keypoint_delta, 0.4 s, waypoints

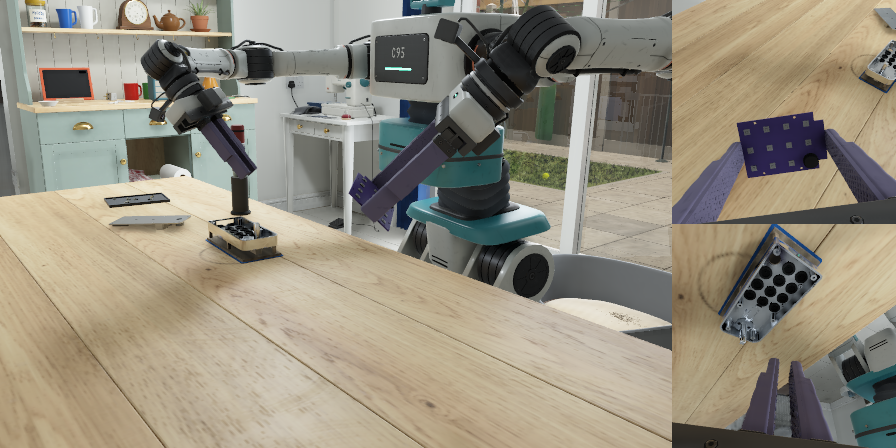R -172 202 1167, 61 77 -18, 45 -15 88, 13. L 54 165 764, -68 71 20, 17 -11 98, 94. Base. Camera 1112, 0 26 97, 100 0 0

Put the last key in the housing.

R481483542528452456538440446 L437484580508457533449434572 B500500500
